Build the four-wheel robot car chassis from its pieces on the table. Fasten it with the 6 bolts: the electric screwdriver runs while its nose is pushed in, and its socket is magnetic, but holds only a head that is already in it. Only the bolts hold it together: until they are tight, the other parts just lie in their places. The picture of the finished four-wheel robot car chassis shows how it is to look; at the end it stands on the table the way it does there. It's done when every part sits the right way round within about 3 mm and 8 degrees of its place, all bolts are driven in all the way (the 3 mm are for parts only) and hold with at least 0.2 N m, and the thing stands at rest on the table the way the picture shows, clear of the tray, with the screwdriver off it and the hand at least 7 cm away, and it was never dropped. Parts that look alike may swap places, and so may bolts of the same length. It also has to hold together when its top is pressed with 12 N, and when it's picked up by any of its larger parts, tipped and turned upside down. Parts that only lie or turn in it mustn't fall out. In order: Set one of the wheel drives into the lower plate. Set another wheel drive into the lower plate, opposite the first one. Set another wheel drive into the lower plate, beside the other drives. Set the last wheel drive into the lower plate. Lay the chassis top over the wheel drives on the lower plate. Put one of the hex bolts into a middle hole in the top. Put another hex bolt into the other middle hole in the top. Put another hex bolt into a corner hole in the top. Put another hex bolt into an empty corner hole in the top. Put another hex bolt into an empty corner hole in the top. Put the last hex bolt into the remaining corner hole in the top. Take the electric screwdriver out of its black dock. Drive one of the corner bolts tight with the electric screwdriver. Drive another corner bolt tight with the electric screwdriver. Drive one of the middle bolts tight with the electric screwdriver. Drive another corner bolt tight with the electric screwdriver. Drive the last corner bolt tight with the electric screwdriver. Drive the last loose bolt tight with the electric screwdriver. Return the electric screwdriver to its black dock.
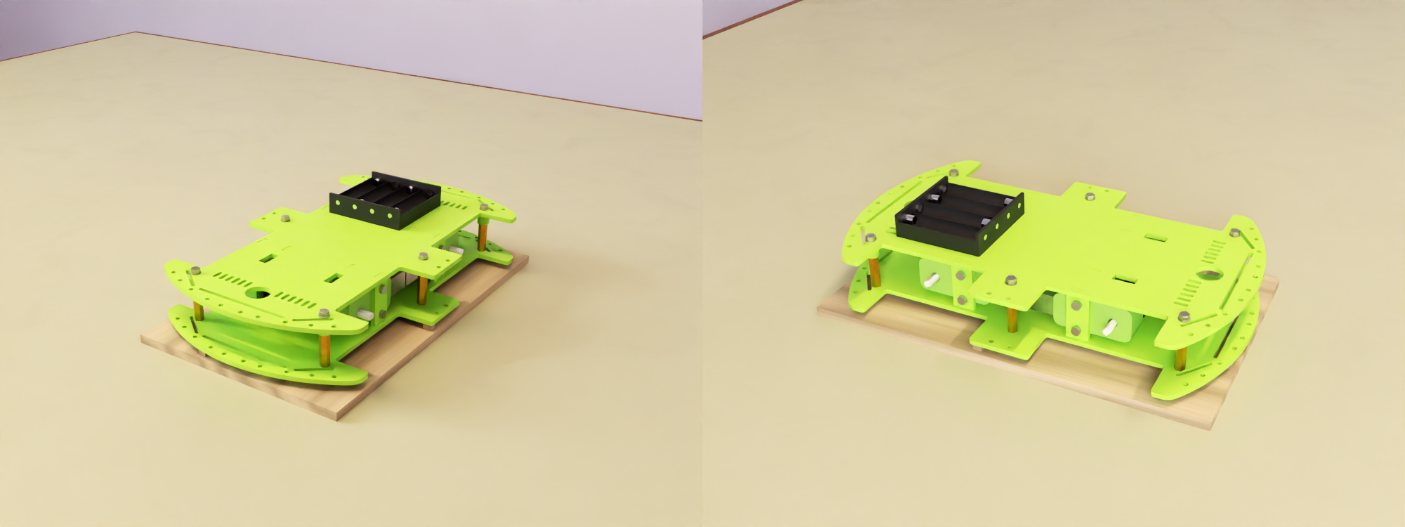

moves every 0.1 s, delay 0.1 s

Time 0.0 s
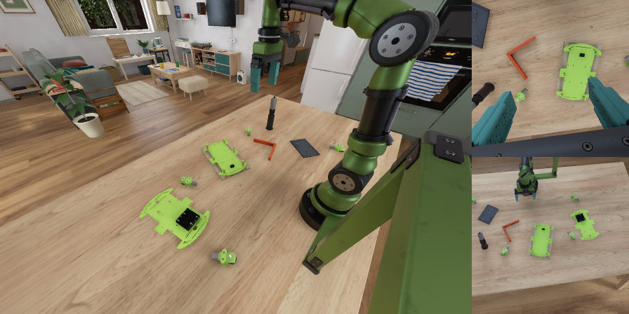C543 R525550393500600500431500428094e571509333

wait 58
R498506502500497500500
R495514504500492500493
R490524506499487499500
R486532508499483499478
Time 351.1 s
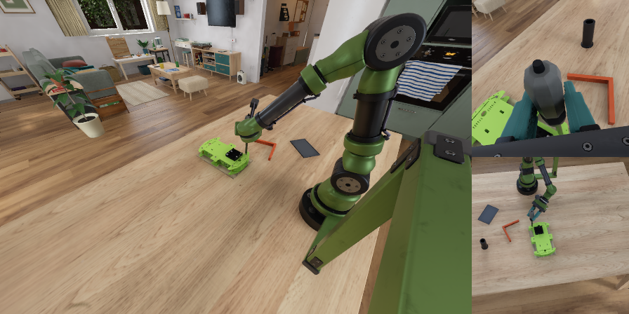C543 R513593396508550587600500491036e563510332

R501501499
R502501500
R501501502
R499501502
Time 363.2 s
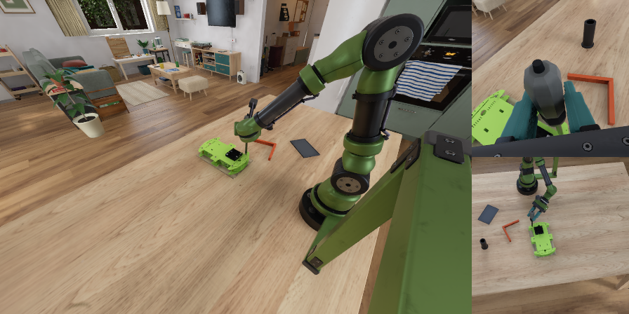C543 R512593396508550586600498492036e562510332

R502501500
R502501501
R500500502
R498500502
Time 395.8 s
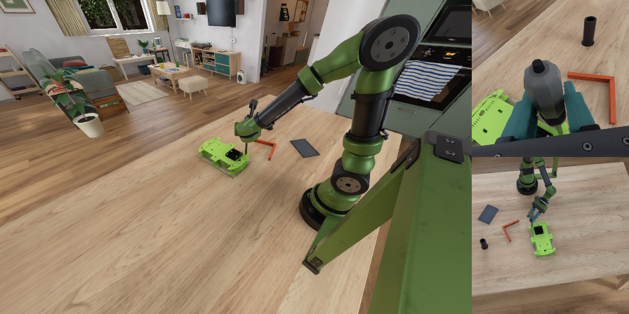C543 R513594397508551586600499492036e562511333

hold
hold
hold
hold
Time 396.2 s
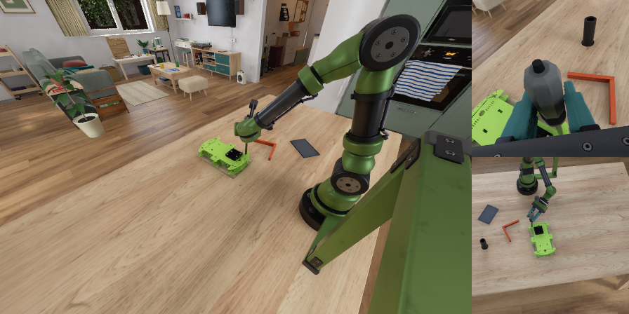C543 R513594397508551586600499492036e562511333

hold
hold
hold
hold
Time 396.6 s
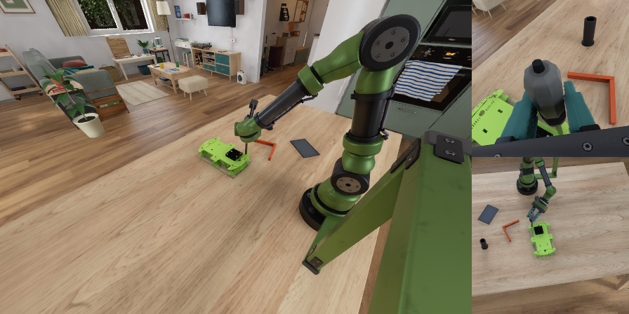C543 R513594397508551586600499492036e562511333

hold
hold
hold
hold
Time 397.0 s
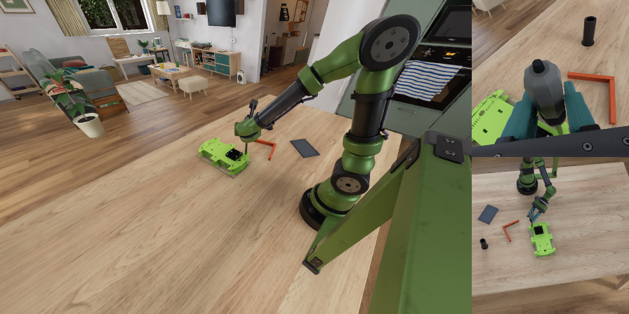C543 R513594397508551586600499492036e562511333

hold
hold
hold
hold
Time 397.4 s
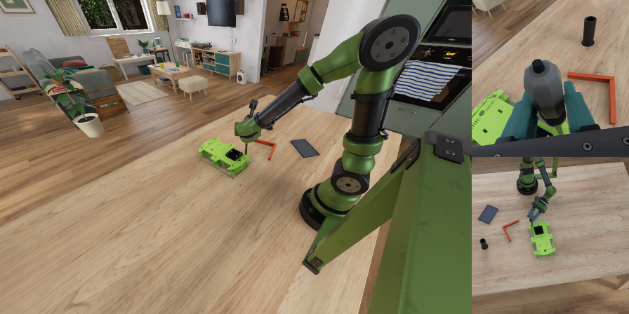C543 R513594397508551586600499492036e562511333

hold
hold
hold
hold
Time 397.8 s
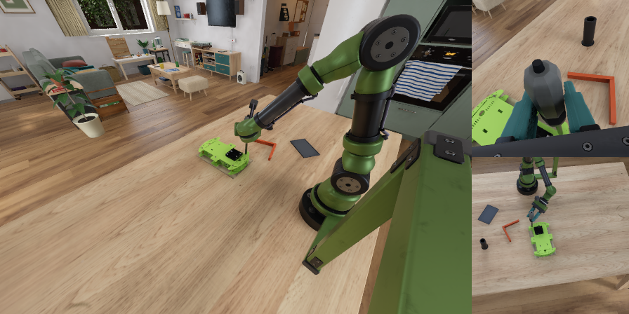C543 R513594397508551586600499492036e562511333

hold
hold
hold
hold
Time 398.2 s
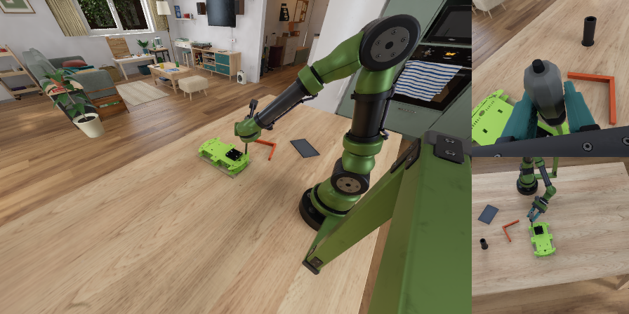C543 R513594397508551586600499492036e562511333

hold
hold
hold
hold
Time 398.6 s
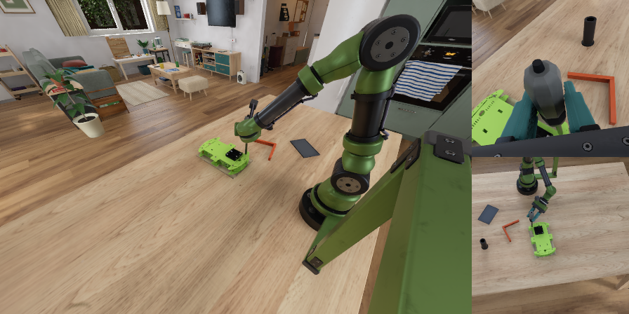C543 R513594397508551586600499492036e562511333

hold
hold
hold
hold
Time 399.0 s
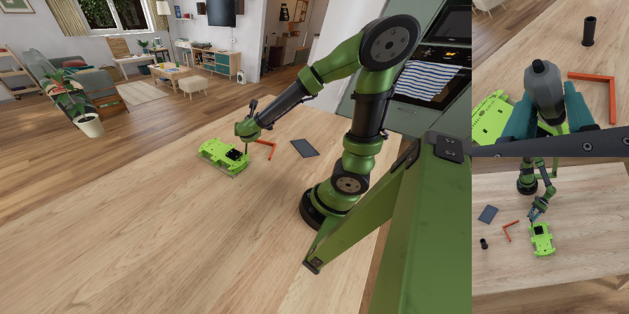C543 R513594397508551586600499492036e562511333

hold
hold
hold
hold
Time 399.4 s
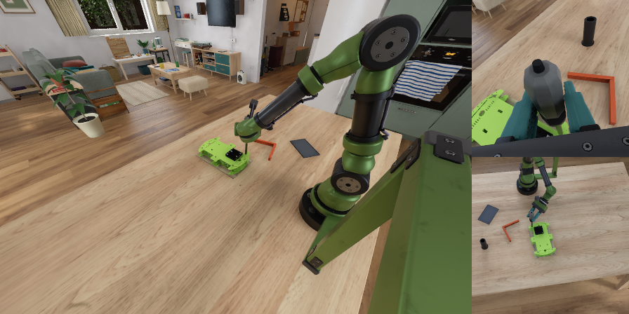C543 R513594397508551586600499492036e562511333

hold
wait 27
R500500500
hold
R500500499
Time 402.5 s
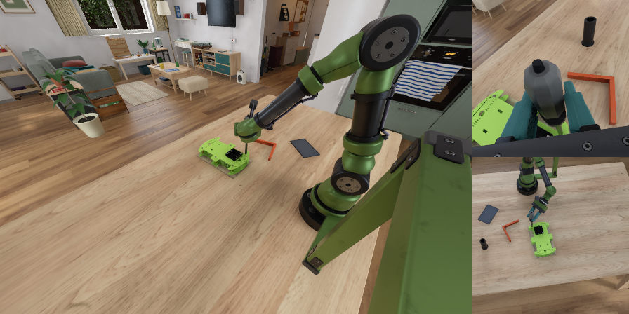C543 R513594397508550586600499492036e562511333

R500501499
R500502499
hold
R500503500
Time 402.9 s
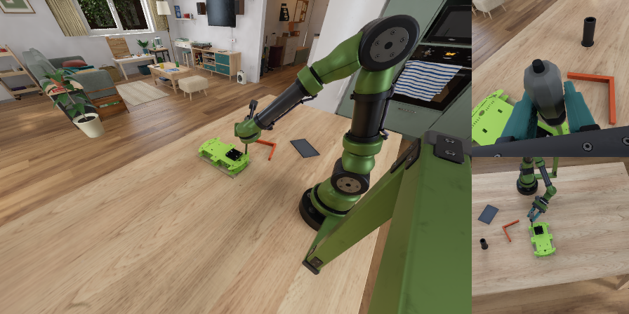C543 R513594397508550586600499491036e561511333

hold
R500503500
R500504500
hold
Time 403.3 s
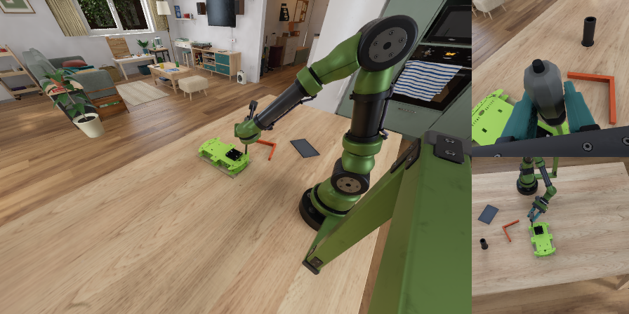C543 R513595397508550586600499492036e561511333

R500504500
hold
R500504500
hold
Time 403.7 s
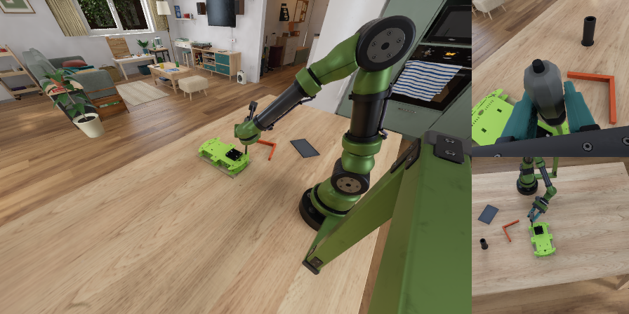C543 R513595397508550586600499491036e561511333

hold
hold
hold
hold
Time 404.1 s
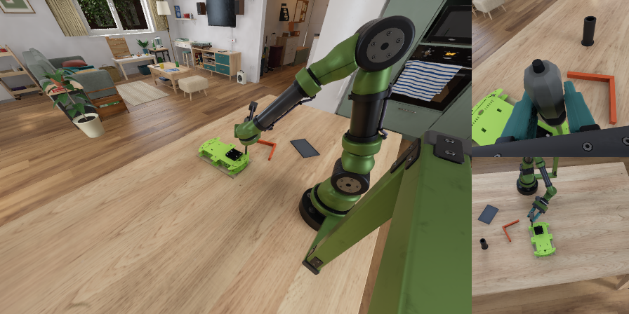C543 R513595397508550587600499491036e561511333

hold
hold
hold
hold
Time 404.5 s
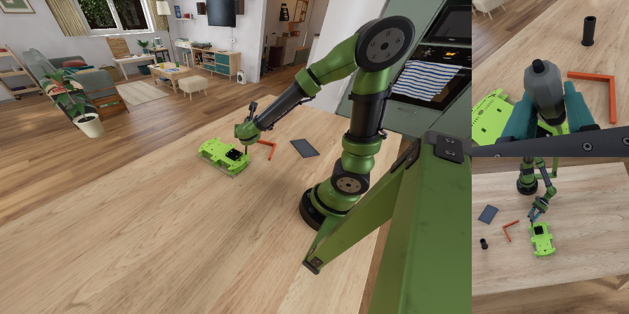C543 R513595397508550587600499491036e561511333

hold
hold
hold
R500503500
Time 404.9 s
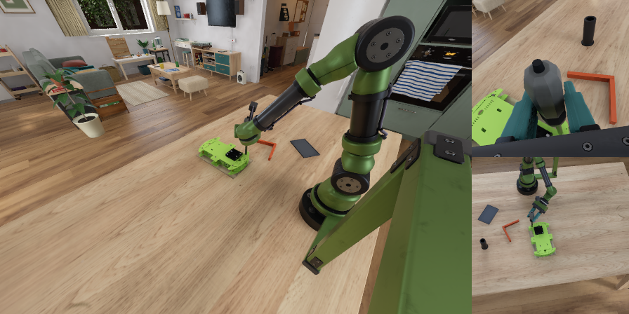C543 R513595397508550586600499491036e561511333

hold
hold
hold
hold
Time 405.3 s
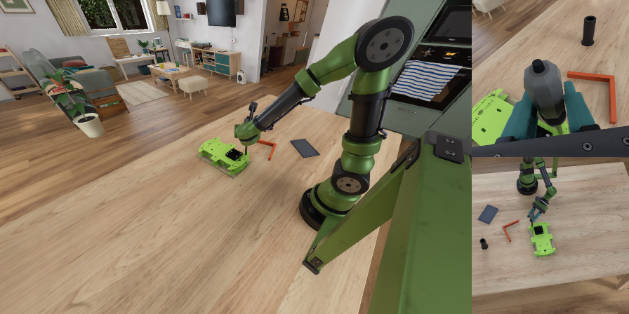C543 R513595397508549587600499491036e560511333

hold
hold
hold
hold
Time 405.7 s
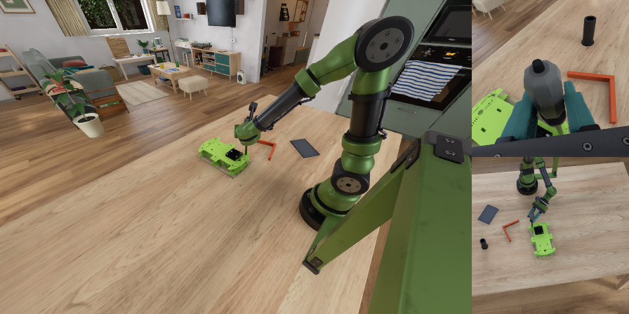C543 R513596397508549587600499491036e560511333

hold
hold
hold
R500502501500501500500
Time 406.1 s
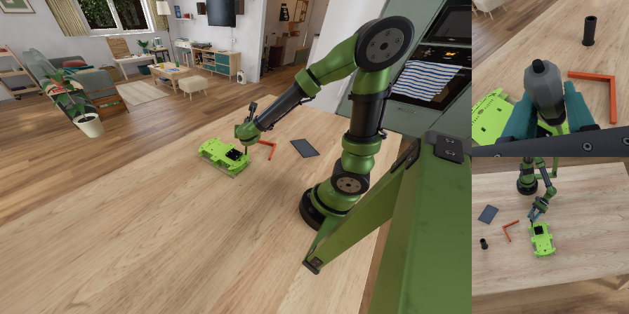C543 R513596397507549587600499492036e561511333

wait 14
R500502500
hold
R500503500
hold
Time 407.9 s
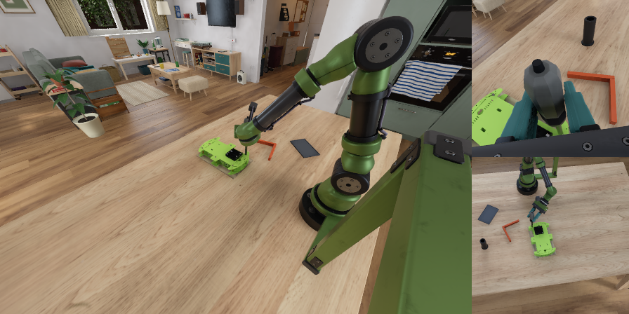C543 R513596397508549587600499492036e560511333

hold
R500503500
hold
hold
hold
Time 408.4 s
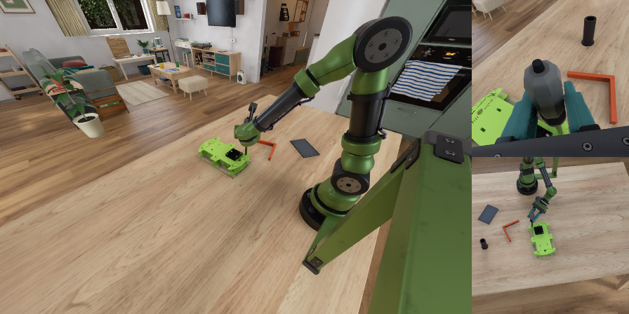C543 R513596397508549587600498492036e560511333

R500503501
Re499501506
hold
R500503501
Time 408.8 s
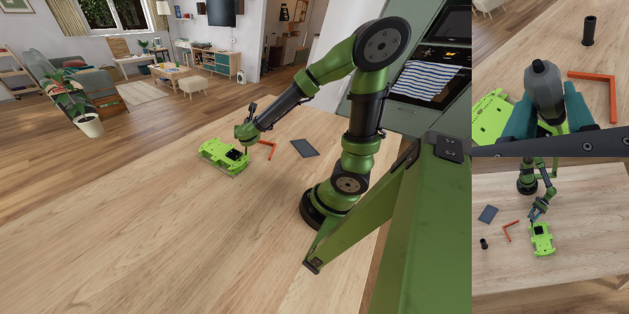C543 R512596397508549587600498492036e560511335

hold
R500504500
hold
hold
hold
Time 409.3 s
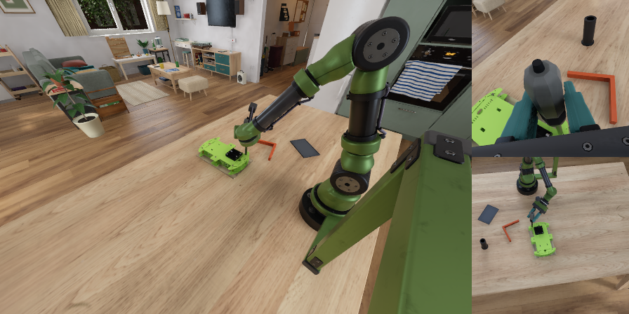C543 R512596397508549587600498491036e560511335

hold
hold
hold
hold
R500504501
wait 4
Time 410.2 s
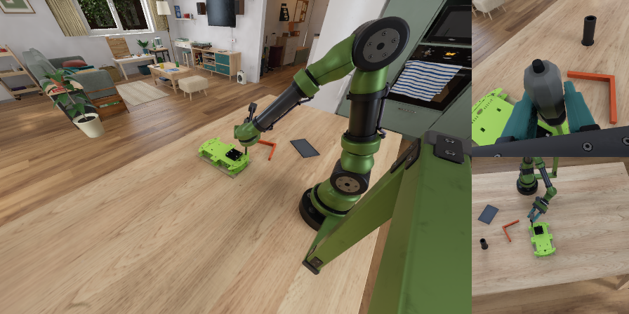C543 R512596397508549587600498492036e560511335

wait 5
R501502501
R501500501
R500499501500498500500
R500499500500496500500
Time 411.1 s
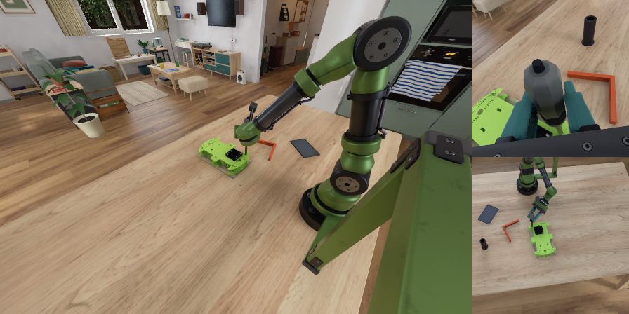C543 R513596397508549587600499492036e561511334

R500499500500495500500
R499498500500496500500
R500496500
R500494500500499500500
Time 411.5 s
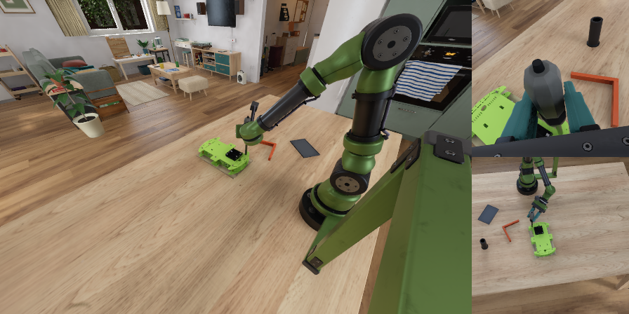C543 R512595397502549587600499498036e563510333

R500491501
R500490502
R500493502
hold
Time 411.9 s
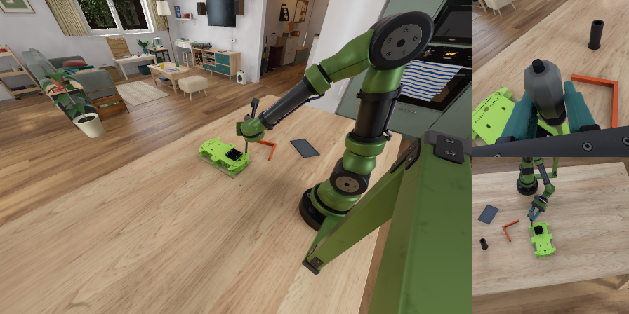C543 R513592397502550587600499499036e566510331

hold
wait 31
R499498499
R495494494500501500500
R489491487
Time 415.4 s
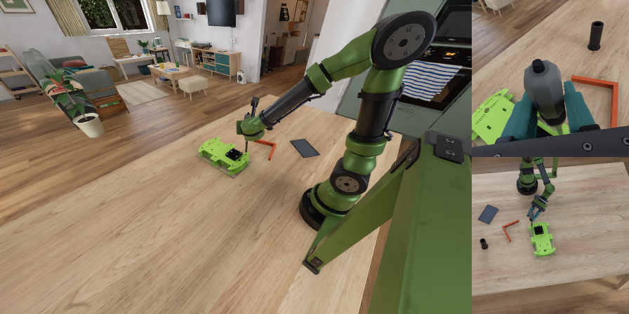C543 R512591397502549587600499499036e566510331

R482494478500502500500
R476498472501503500500
R474500469501504500500
R477501472500503500500
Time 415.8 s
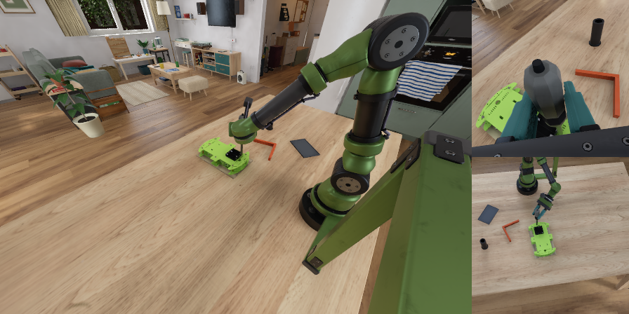C543 R505589389505549587600499495036e562511331

R483504479500502500500
R490506487
R495504494500501500500
hold
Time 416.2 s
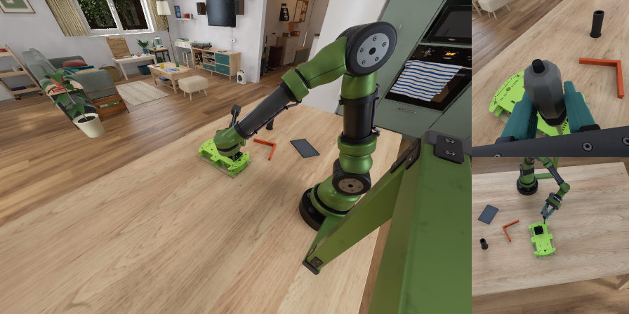C543 R497591379508549587600499492036e553513333

hold
hold
hold
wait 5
R500501499
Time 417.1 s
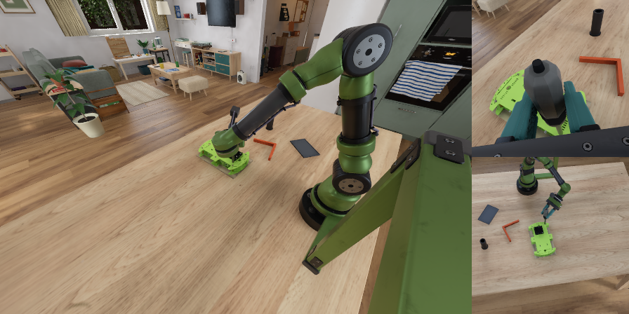C543 R497591379508549587600499491036e553514333

R500502497
R499503495
R499503495
R500503498
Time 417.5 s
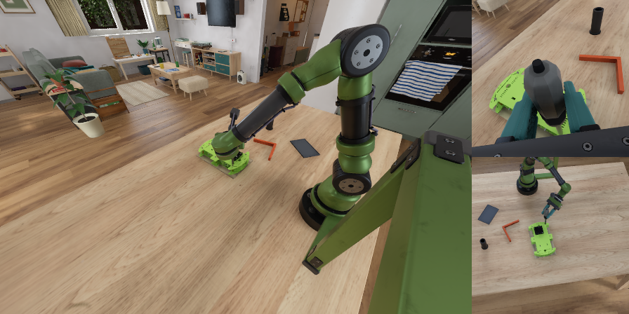C543 R497592378508549587600499491036e551514333

R500503500
R500503500
R500502500
R500503499
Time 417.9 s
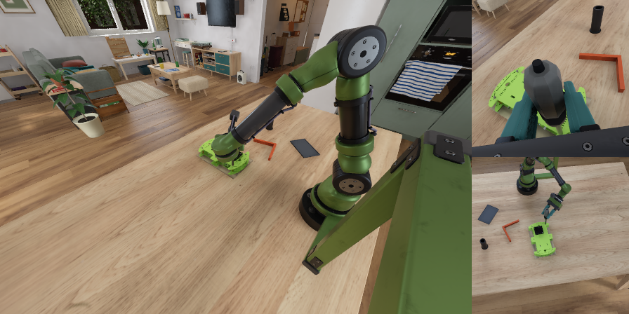C543 R497593378508549587600499491036e551514333

R501504500
R500505500
R500505500
R499505500
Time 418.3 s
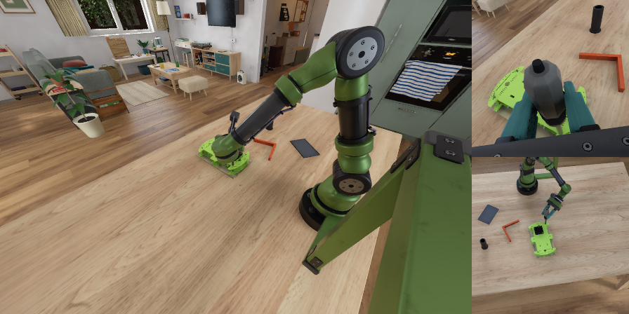C543 R497594378509549587600498491036e550515333

R499506500
R499506500
hold
R501505500
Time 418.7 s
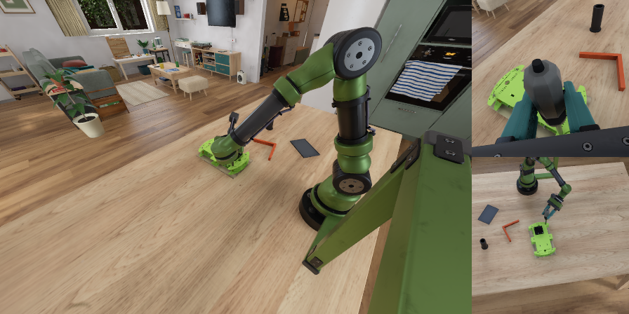C543 R496595377508549587600499491036e549515334

hold
R500504501
R500504501
hold
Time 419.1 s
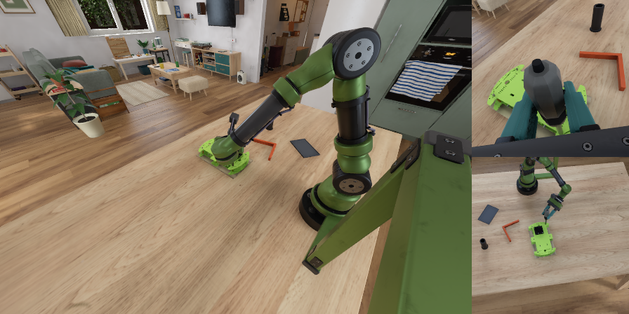C543 R496595377508549587600499491036e549515334

hold
hold
hold
R501504501
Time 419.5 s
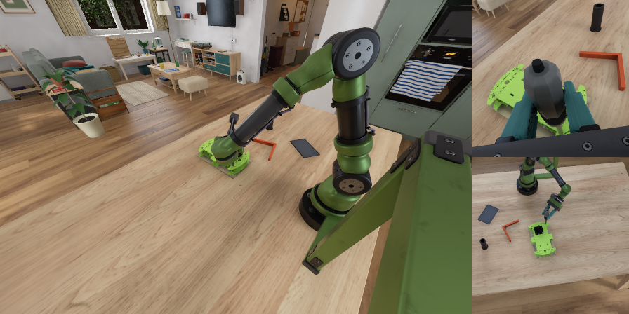C543 R496595377508549587600499491036e549515334

hold
hold
hold
hold
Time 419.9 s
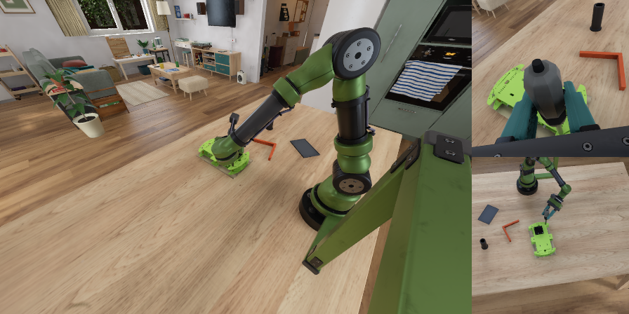C543 R496596377508549587600499491036e549515334

hold
hold
hold
hold
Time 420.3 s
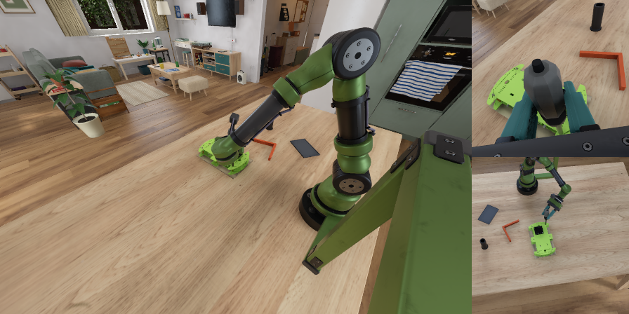C543 R496596377508549587600499491036e549515334

hold
hold
R500504501
hold
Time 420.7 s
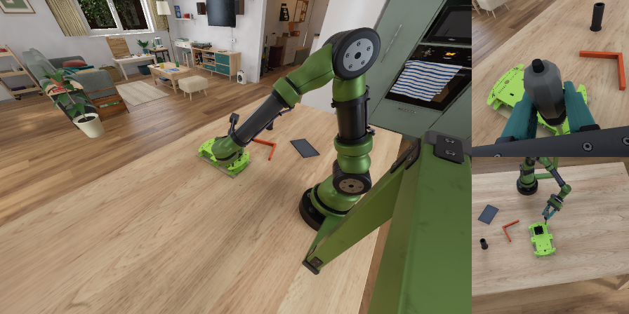C543 R496596377508549587600499491036e549515334

hold
R501503500
hold
R501504500
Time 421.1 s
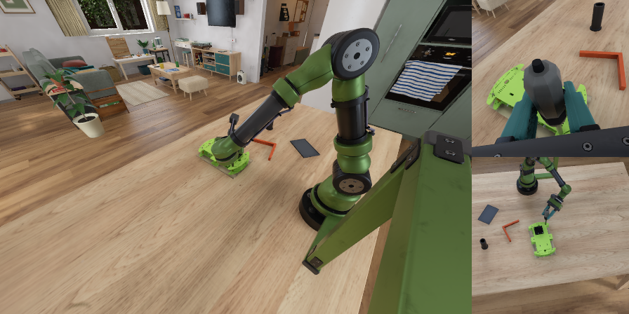C543 R496596377508549587600499492035e549515334

hold
hold
hold
hold
